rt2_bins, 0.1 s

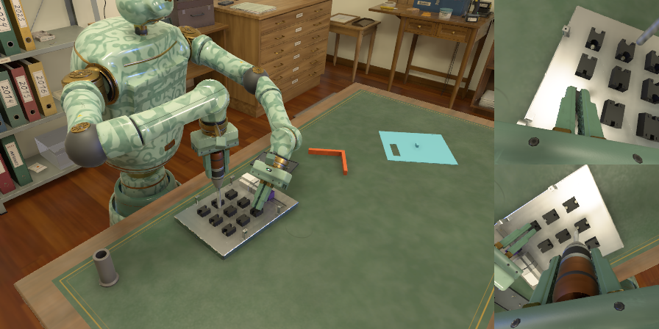R 485 -211 194, 1 0 -100, -57 -82 0, 38. L 569 -134 48, -12 -67 -73, -98 18 0, 5. Base. Camera 930 -903 775, -38 73 -57, 89 45 -1

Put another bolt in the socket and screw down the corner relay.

0 128 128 130 128 128 128 191 128 131 134 128 129 129 237 128 128 128
